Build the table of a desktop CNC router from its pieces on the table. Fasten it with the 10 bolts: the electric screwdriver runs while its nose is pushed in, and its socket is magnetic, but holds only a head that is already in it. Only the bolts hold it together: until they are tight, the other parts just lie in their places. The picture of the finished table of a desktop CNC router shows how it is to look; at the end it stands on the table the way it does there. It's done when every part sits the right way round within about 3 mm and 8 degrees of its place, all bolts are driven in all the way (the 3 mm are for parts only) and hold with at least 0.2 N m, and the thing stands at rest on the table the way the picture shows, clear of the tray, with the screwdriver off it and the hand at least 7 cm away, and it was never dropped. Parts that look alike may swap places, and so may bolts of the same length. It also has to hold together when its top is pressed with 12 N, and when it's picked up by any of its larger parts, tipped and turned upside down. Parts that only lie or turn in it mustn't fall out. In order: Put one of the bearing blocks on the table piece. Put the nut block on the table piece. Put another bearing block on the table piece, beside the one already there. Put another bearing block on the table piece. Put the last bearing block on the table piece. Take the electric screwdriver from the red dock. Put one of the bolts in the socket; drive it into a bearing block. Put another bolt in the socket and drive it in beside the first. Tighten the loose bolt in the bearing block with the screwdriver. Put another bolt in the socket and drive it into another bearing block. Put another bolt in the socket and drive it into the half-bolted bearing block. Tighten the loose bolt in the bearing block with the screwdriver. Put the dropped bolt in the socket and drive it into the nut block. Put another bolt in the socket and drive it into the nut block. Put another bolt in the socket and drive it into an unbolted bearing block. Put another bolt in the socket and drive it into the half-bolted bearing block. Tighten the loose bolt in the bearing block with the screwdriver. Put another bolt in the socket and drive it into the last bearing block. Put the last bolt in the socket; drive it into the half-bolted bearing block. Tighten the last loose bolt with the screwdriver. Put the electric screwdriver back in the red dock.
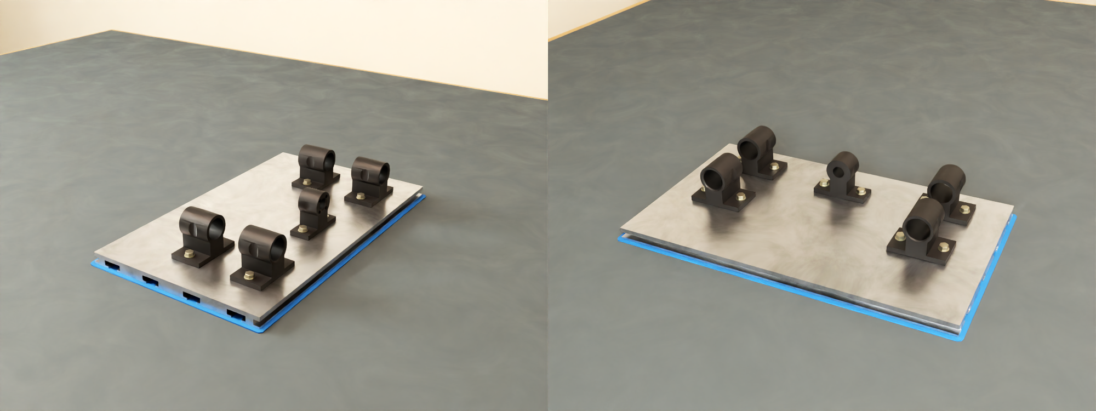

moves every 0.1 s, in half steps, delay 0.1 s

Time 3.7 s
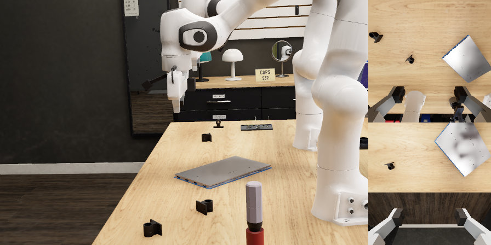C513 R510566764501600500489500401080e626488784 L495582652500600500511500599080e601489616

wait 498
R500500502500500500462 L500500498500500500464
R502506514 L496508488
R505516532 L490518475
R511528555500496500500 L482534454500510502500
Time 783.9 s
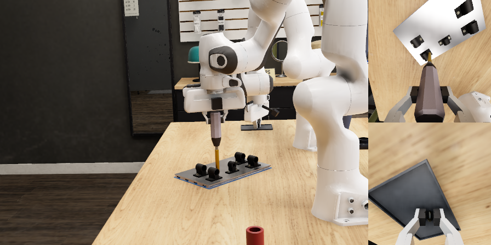C513 R579652871500600499448500415012e595503824 L523603689501600502599499513033e591489614

hold
hold
hold
hold
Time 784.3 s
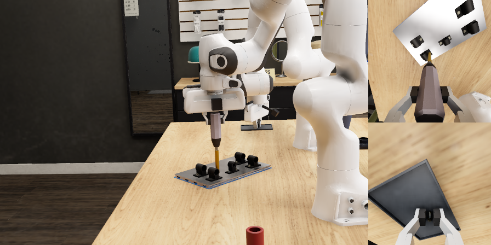C513 R579652871500600499448500415012e595503824 L523603689500600502599499513033e591489614

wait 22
L500500500
L500502500
L500504500
L500504500
hold
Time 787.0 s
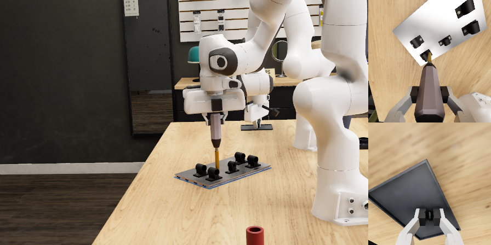C513 R579652871500600499448500415012e595503824 L523604689500600502599499513033e591489615

L500500500
hold
hold
L500500500
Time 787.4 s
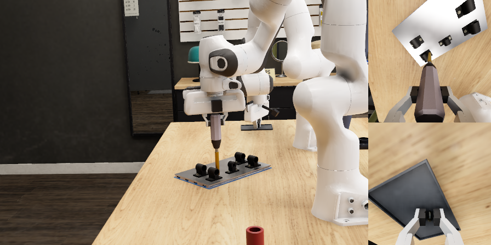C513 R579652871500600499448500415012e595503824 L523605689501600502599499513033e591489615

hold
L500500500
L500502500
hold
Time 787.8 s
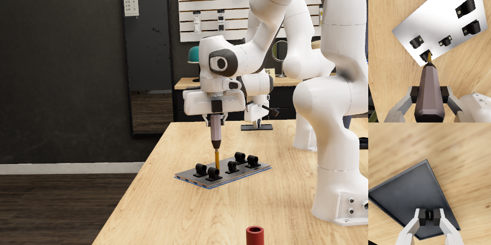C513 R579652871500600499448500415012e595503824 L523605689501600502599499513033e591489616

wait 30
R500500500500500500488 L500504500
L500506500
L500508500
L500510500
hold
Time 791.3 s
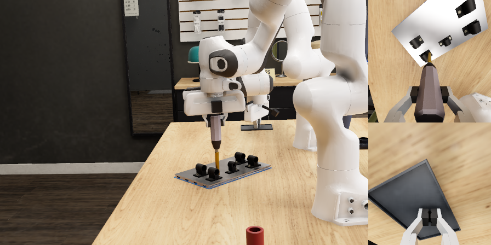C513 R579652871500600499448500415003e595503824 L523606689501600502599499513033e590490616

hold
R500490500 L502508500
R500472500
R495446497502496502500
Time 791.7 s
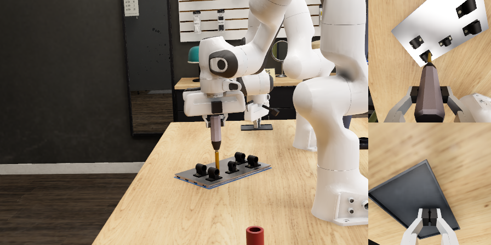C513 R579650870500600499448499415003e596501822 L523606689500600502599499513033e590490616

R487420492503492506500 L500506500
R468412481506484511500
R446420467509474519500
R428440455508466525500
